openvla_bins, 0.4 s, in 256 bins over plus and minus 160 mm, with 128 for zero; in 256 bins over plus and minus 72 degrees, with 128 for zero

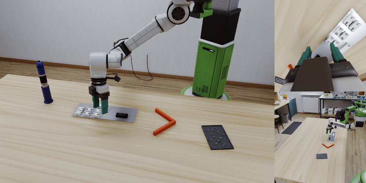R -171 76 1105, -2 91 40, -62 -33 72, 66. Base. Camera 721, 0 -85 -53

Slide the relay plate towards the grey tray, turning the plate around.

71 122 156 135 175 150 179 128 128 128
